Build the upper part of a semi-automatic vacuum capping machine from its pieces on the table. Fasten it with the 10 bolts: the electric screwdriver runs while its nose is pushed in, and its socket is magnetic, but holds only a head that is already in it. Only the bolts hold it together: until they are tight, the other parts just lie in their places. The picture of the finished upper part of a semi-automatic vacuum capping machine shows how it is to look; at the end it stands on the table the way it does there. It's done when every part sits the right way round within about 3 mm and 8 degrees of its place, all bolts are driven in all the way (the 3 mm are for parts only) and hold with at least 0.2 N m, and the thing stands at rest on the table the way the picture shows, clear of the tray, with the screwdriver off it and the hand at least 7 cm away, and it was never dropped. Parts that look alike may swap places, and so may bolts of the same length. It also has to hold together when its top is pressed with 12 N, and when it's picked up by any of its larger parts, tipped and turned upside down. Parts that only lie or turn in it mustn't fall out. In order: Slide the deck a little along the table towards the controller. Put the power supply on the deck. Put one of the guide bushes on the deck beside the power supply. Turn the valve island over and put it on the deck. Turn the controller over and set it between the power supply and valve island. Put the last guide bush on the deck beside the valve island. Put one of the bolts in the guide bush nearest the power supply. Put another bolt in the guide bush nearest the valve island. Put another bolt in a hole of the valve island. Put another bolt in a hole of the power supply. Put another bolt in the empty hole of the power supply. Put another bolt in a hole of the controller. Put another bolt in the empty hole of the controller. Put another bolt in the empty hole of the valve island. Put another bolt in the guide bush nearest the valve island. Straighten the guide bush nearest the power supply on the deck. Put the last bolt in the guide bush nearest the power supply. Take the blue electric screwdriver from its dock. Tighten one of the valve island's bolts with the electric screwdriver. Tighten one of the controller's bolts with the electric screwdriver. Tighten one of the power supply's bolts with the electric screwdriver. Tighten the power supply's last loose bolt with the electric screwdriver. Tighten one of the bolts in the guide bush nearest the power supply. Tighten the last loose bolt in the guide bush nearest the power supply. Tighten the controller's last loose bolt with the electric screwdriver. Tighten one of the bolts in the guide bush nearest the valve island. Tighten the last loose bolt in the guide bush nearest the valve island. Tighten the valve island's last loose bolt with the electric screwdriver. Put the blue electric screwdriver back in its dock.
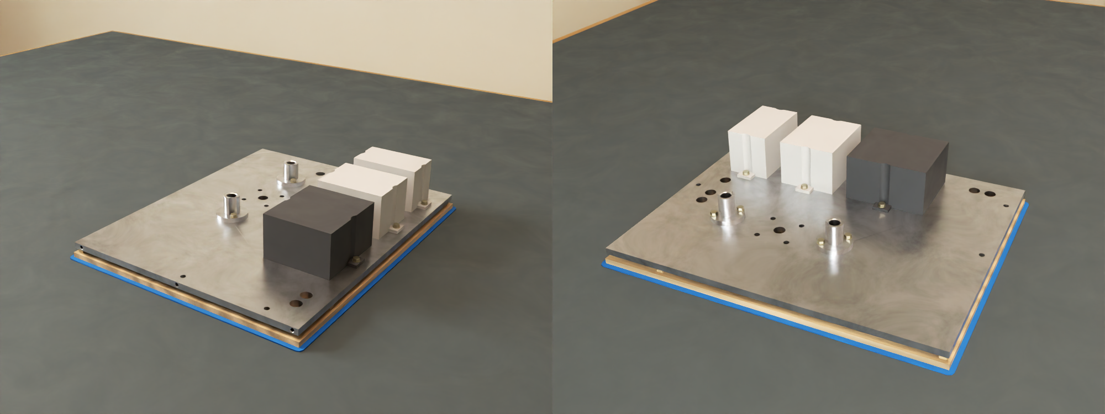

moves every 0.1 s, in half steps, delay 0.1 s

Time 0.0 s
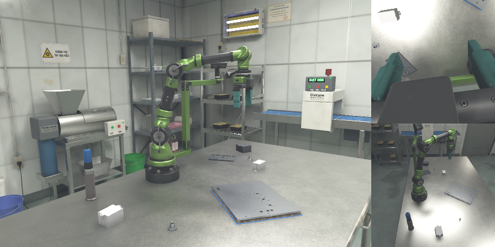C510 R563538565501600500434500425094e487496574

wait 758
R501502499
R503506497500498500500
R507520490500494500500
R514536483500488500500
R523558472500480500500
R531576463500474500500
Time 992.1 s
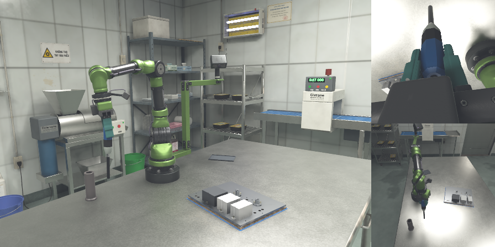C510 R428558506510600502455503589030e465494569

R599518461501442501500
R598518465501442501500
R599520472500442500500
R600518482500442500500
R602518492500440500500
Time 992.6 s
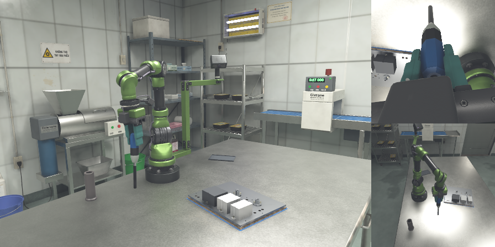C510 R455563497506600507415501553030e468494568

R605520500501440499500
R605520503504440499500
R606518502504440499500
R607518497504438499500
R606518490504438496500
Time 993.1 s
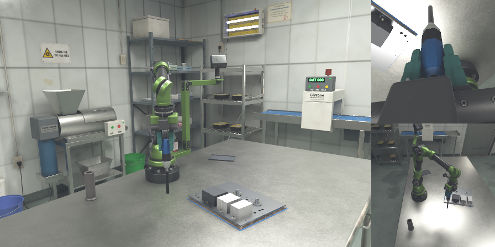C510 R483569496501599511400501500030e472494565

R603520485504438496500
R599518483504442496500
R589518488506450497500
R574516492506462497500
R550510499503476497500
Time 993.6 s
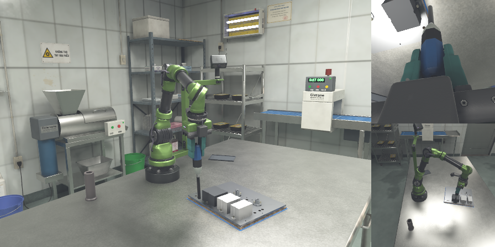C510 R509574492496599516414505450030e484498555

R528506503500488497500
R514502503
R504500501
R500498500500500500500
hold
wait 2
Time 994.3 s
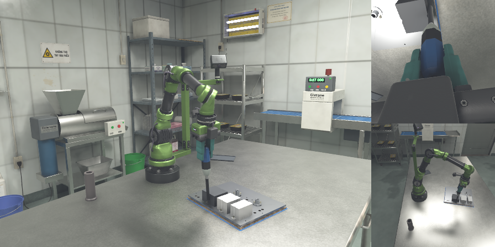C510 R515575493496599516418506443030e487500553

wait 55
R499500501
R497500506
R497502508
R497502508
R497504508
R499504507
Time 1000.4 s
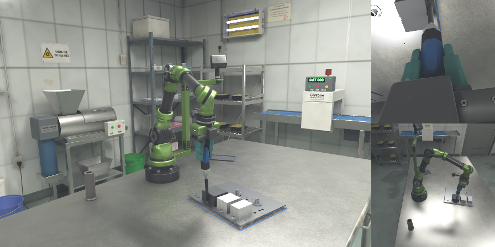C510 R514576494496599516418506443030e486499554

R499504504
R500502500
R500502500
hold
hold
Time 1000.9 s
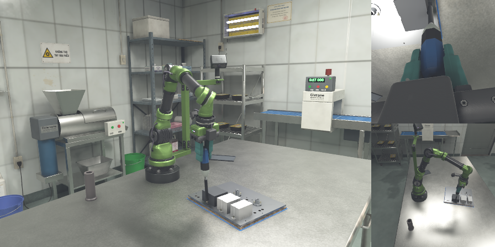C510 R514577495496599516418506443030e486499554

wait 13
R500500500
R500508500
R501516501
R501522501
R501522501
R500516500
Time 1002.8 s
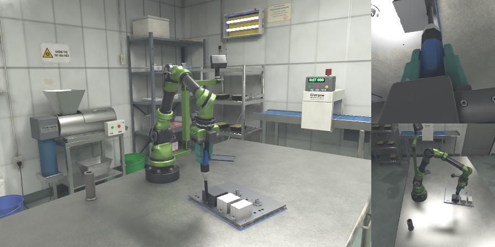C510 R514579495496599516418506443030e486499554

R501508501
hold
hold
R500510503
hold
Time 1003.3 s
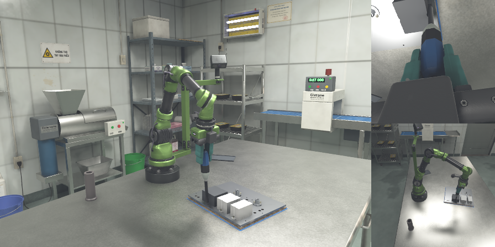C510 R514580495496599516418506443030e487499554

R501510501
hold
hold
R500512503
hold
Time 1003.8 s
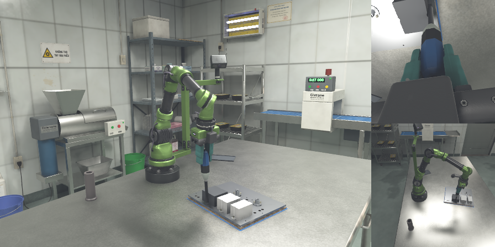C510 R514580495496599516418506443030e487499554

hold
R501510501
hold
hold
hold
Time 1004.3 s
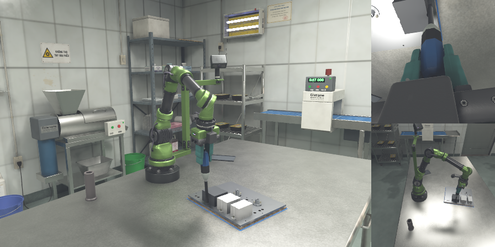C510 R514580495496599516418506443030e487499554

R500512503
hold
R500510500
hold
hold
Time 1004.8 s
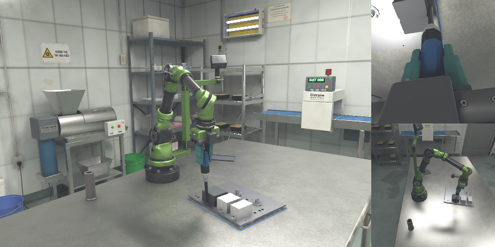C510 R514580495496599516418506443030e487499553

R500510503
hold
hold
R501512501
hold
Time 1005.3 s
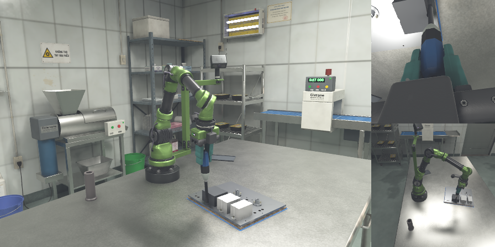C510 R514580495496599516418506443030e487499554

hold
hold
hold
hold
hold
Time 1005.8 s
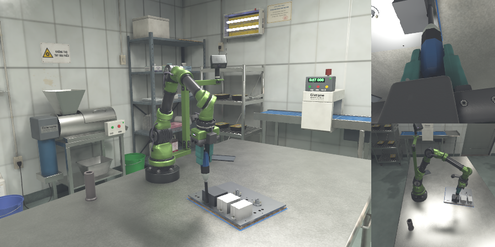C510 R514580495496599516418506443030e487499553

hold
hold
hold
hold
hold
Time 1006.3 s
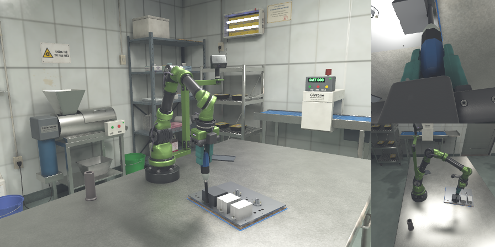C510 R514581495496599516418506443030e487499553

hold
hold
hold
hold
hold
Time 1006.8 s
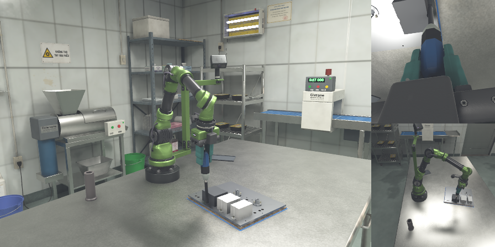C510 R514581495496599516419506442030e487499553

R500510500
hold
hold
R500510503
hold
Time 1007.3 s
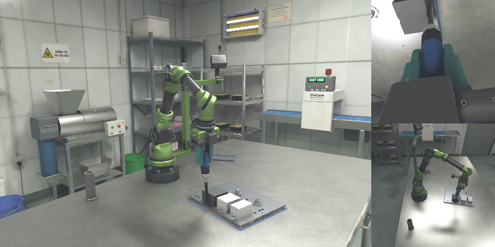C510 R514581495496599516418506443030e487500553

Re490500493
hold
hold
hold
hold
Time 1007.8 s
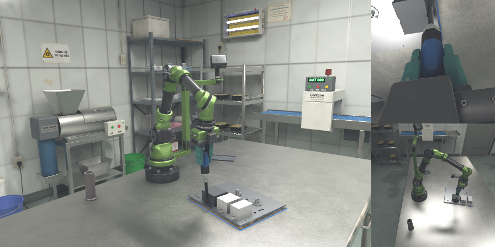C510 R514581495496599516418506443030e485499553

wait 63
R500504500
R500498500
R501490496
R504482487
R514476469
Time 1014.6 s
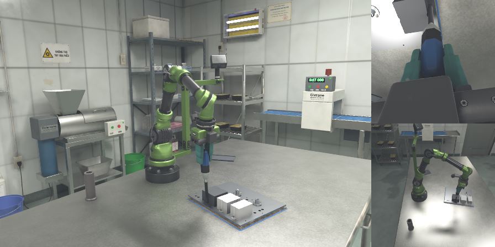C510 R514580495496599516418506443030e485499553

R527474448
R537482438
R544490436
R537498449500500500500
R526504466
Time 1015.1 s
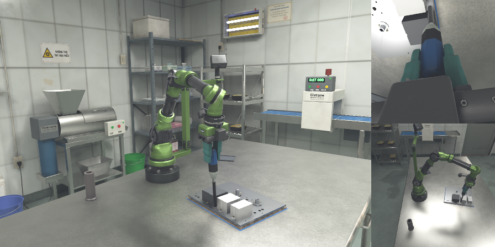C510 R520575484496599516418506443030e492506542

R516506482
hold
hold
hold
hold
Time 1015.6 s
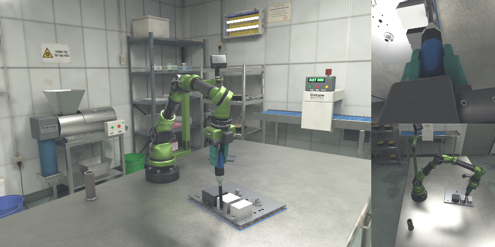C510 R525576477496599516418506443030e495510538

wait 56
R501500501
R500500503
R499500507
R497502508
R497504508
R499504507
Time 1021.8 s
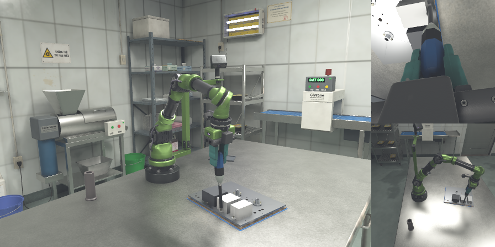C510 R525576478496599516418506443030e495509539

R500504506
R501504501
hold
R500500500
hold
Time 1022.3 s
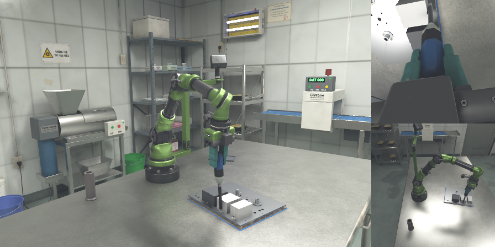C510 R525578480496599516418506443030e495508539

hold
hold
hold
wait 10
R500508500
R500516500
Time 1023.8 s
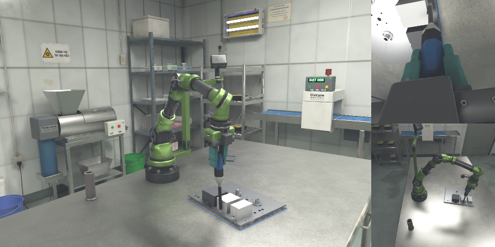C510 R525578480496599516418506443030e494508539

R501522501
R501524501
R501516501
R501514501
R500512503
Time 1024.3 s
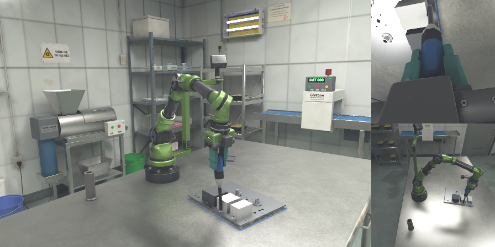C510 R525580479496599516418506443030e495509539

hold
hold
R501514501
hold
hold
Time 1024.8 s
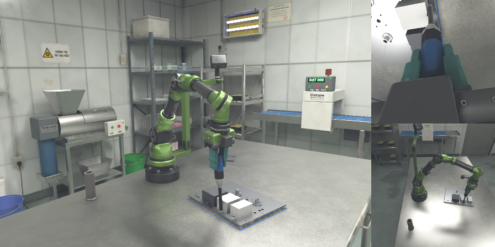C510 R525580479496599516418506443030e495509539

hold
hold
hold
hold
hold
